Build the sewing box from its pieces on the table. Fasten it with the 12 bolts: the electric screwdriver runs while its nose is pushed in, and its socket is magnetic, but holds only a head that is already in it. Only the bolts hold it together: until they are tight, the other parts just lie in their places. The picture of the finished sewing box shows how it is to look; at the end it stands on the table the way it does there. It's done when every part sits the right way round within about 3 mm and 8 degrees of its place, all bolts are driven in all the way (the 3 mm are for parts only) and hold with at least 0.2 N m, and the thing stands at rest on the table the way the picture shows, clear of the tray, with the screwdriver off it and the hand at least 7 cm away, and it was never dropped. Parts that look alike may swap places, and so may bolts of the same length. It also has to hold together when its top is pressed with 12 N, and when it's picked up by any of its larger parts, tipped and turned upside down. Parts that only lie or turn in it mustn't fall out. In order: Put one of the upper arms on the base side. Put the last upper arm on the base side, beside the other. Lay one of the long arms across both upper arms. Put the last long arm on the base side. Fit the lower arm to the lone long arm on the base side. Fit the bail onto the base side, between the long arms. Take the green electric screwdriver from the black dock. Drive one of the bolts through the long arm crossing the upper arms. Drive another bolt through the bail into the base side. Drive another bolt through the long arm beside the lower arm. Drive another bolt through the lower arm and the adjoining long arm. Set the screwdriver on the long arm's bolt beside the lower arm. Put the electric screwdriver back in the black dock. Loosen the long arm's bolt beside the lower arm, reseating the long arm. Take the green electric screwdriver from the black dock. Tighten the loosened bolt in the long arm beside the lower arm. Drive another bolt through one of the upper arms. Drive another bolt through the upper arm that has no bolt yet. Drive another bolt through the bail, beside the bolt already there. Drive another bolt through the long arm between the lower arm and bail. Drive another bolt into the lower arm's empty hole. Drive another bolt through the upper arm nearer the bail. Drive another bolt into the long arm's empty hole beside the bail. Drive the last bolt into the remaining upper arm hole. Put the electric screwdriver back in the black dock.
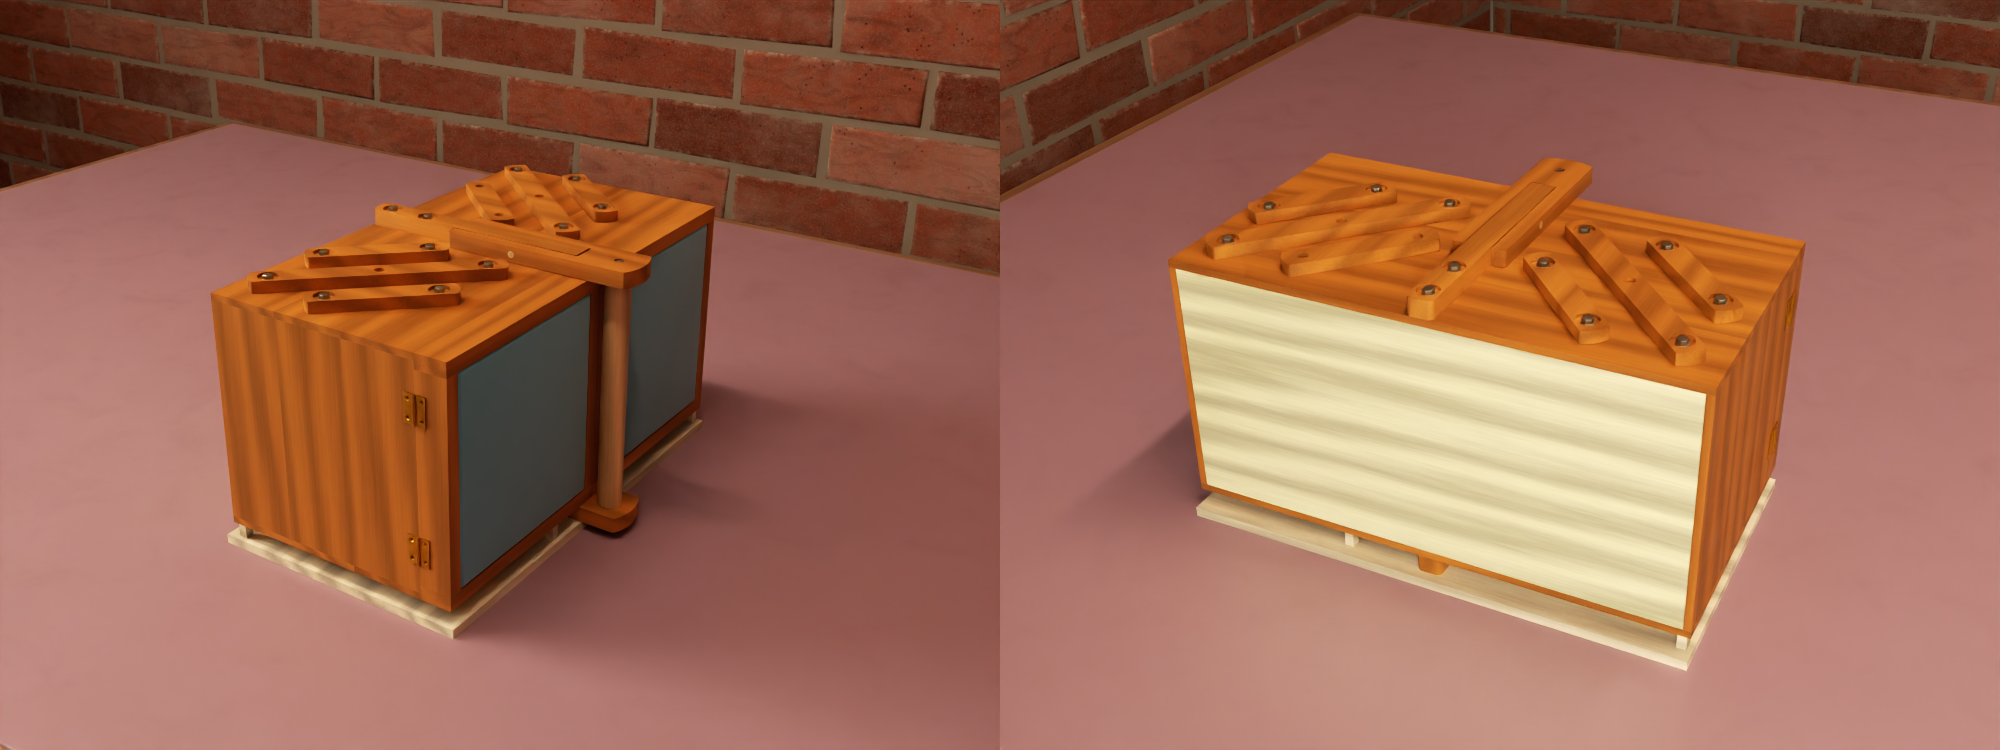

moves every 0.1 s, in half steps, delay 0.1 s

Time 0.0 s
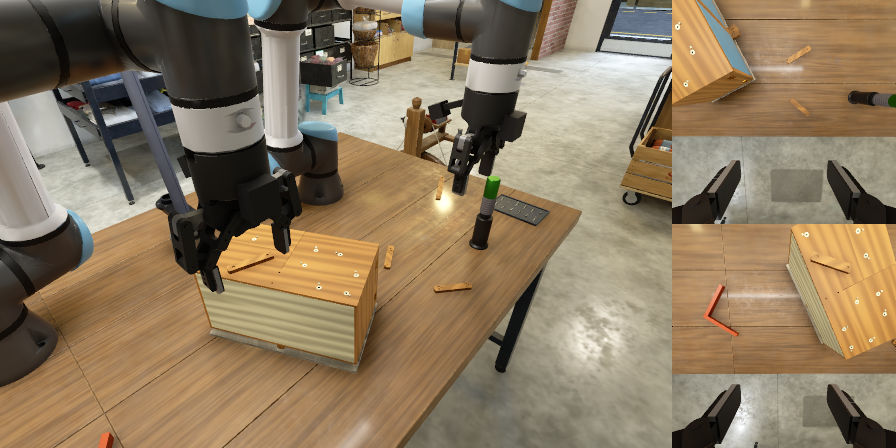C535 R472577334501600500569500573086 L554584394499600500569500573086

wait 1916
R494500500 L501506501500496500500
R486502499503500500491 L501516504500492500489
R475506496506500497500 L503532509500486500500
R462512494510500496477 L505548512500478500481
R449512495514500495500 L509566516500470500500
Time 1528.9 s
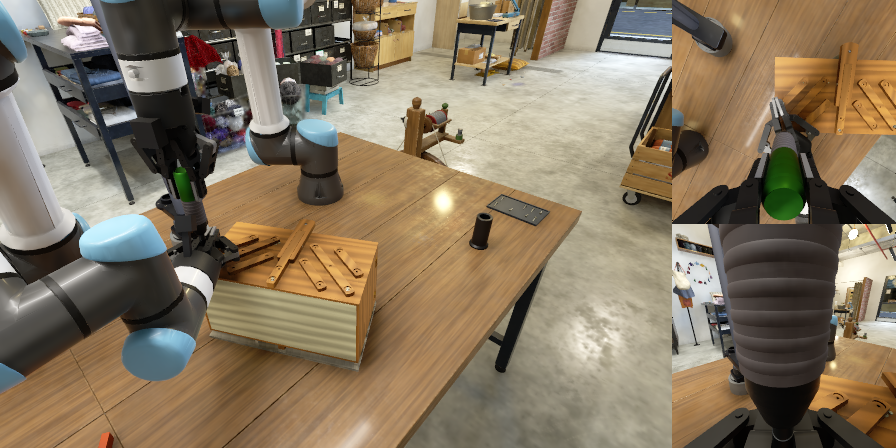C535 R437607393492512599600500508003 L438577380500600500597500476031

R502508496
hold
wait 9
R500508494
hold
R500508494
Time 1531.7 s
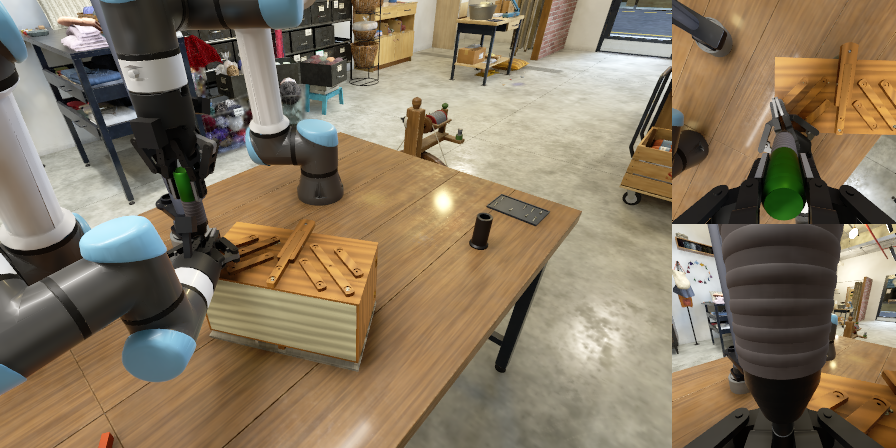C535 R437608393493511599600500508003 L438577380500600500597500476031

R500498494
hold
hold
hold
hold
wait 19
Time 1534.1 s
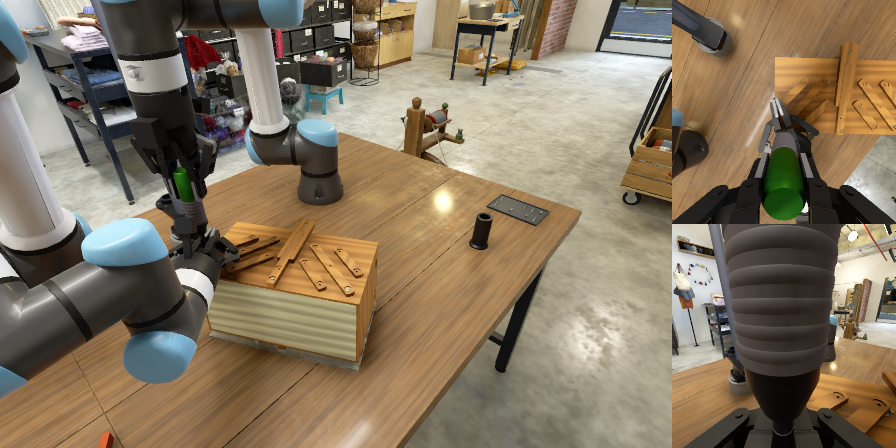C535 R437608393492510599600500508003 L438577380500600500597500476031

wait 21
R502500496499500499516
hold
hold
hold
hold
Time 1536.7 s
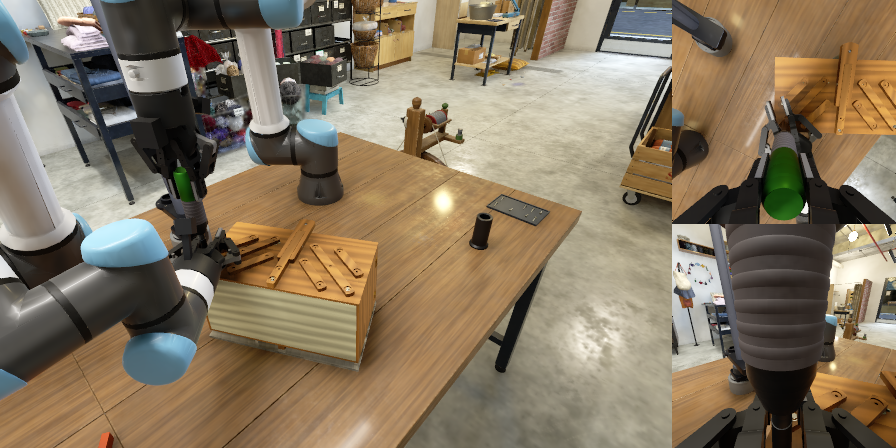C535 R437608392492511599600499508022 L438577380500600500597500476031

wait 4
R500500497
R500498494
R500496492
R502496487
R502496482
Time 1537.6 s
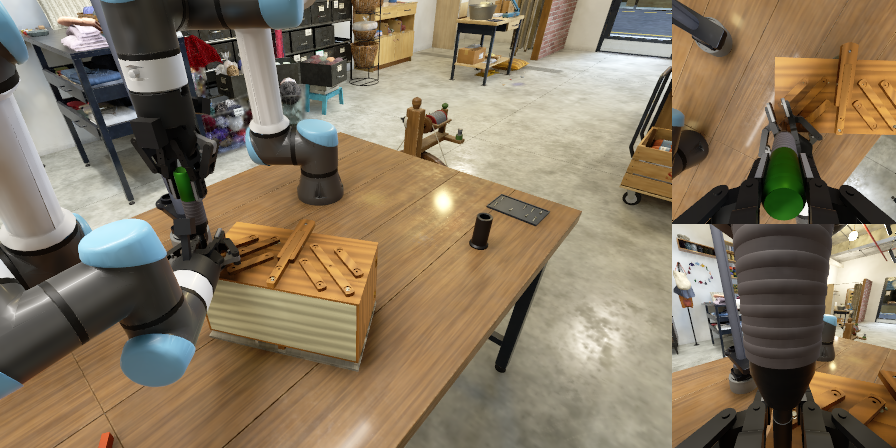C535 R437607391492511599600499508022 L438577380500600500597500476031

R502496479501502501500
R502498473
R503498468503504500500
R501498466503504500500
R500498465503504500500
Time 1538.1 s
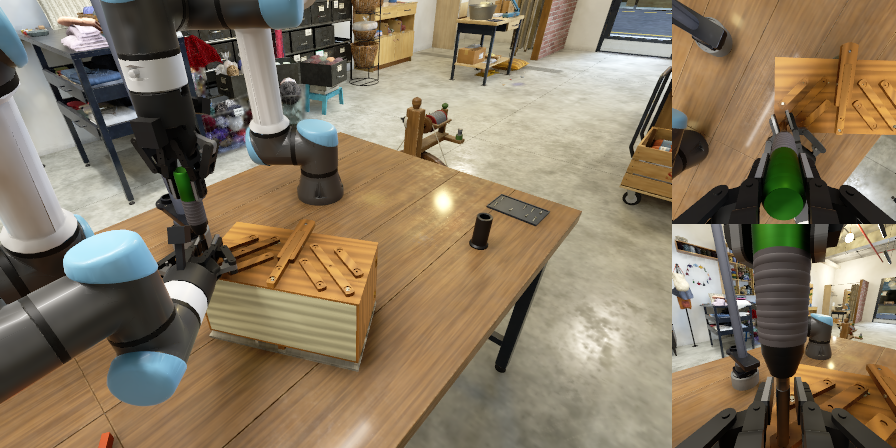C535 R438606384495510599600500505022 L438577380500600500597500476031

R501500463506506500500
R501504463506506500500
R500510467507506499500
R500512470508506500500
R500510476507504502500
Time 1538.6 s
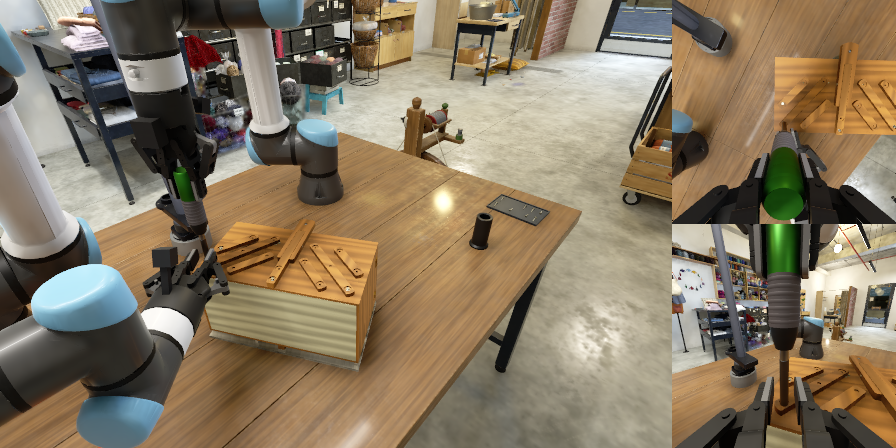C535 R438607375500505600600499500022 L438577380500600500597500476031

R501508483504504499500
R500504492503502500500
R500502497
R500500500500500500500
R500500500
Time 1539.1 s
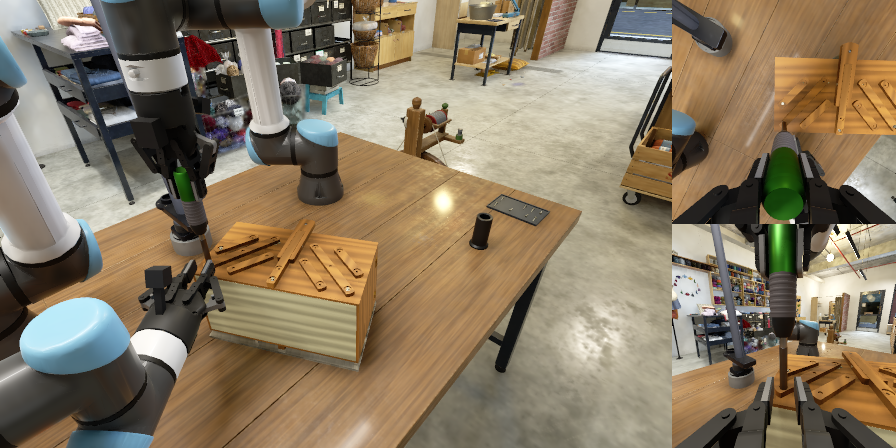C535 R438609371503501600600500497022 L438577380500600500597500476031

hold
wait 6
L500500500
hold
L501496501
L501492501
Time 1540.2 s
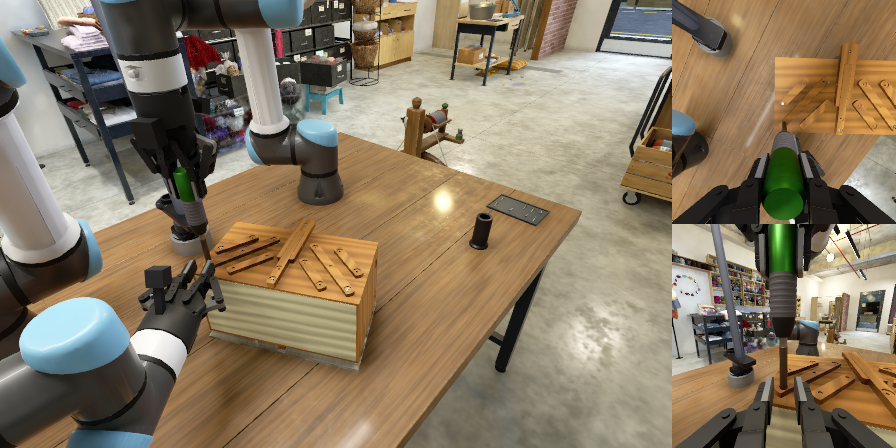C535 R438609371503501600600500497022 L438577380500600500597500476031

L499486501
L499480501
L499472499
L500464500
L501458499
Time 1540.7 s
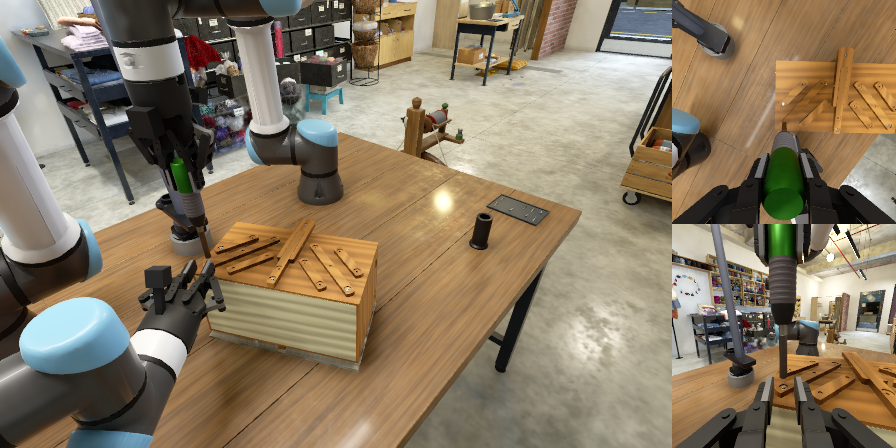C535 R438609371503501600600500497022 L438572380500600501597500476031

L501456499
L500460497
L499470499
L500484500
hold
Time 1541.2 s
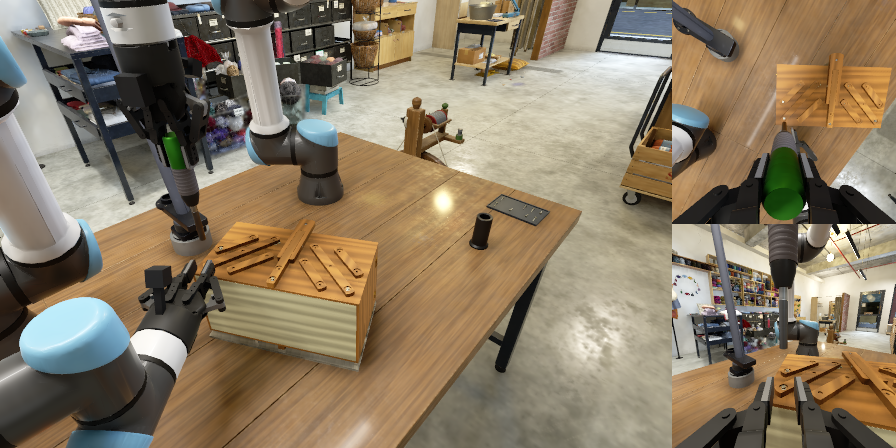C535 R438609371503501600600500497022 L438563380500600501597500476031

hold
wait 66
L503498500
L507496502
L519496509
L533498518
